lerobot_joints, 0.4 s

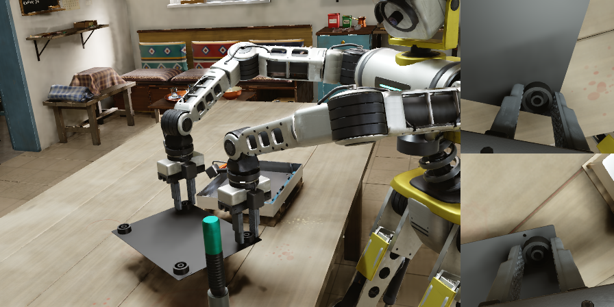R joints 99 38 -119 76 103 -68 -75, 534 -256 98, 2 1 -100, -95 -32 -2, 31. L joints 97 3 -114 78 -79 69 1, 457 -29 99, 2 1 -100, -95 -32 -2, 32. Torso joints 385. Base. Camera 794 886 647, -31 -89 -34, -93 35 -7
{"right_j1.pos": 98.8, "right_j2.pos": 38.0, "right_j3.pos": -119.2, "right_j4.pos": 76.0, "right_j5.pos": 103.1, "right_j6.pos": -67.9, "right_j7.pos": -74.8, "right_grip.pos": 28, "left_j1.pos": 96.9, "left_j2.pos": 3.2, "left_j3.pos": -113.5, "left_j4.pos": 78.3, "left_j5.pos": -79.2, "left_j6.pos": 68.9, "left_j7.pos": 0.8, "left_grip.pos": 29, "t1.pos": 385.0, "forward.pos": 0.0, "left.pos": 0.0, "turn_left.pos": 0.0}

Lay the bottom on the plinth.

{"right_j1.pos": 105.3, "right_j2.pos": 39.7, "right_j3.pos": -119.4, "right_j4.pos": 79.2, "right_j5.pos": 105.1, "right_j6.pos": -71.3, "right_j7.pos": -74.3, "right_grip.pos": 0, "left_j1.pos": 102.0, "left_j2.pos": 4.2, "left_j3.pos": -110.6, "left_j4.pos": 80.2, "left_j5.pos": -76.5, "left_j6.pos": 73.3, "left_j7.pos": 1.1, "left_grip.pos": 19, "t1.pos": 379.7, "forward.pos": 0.0, "left.pos": 0.0, "turn_left.pos": 0.0}
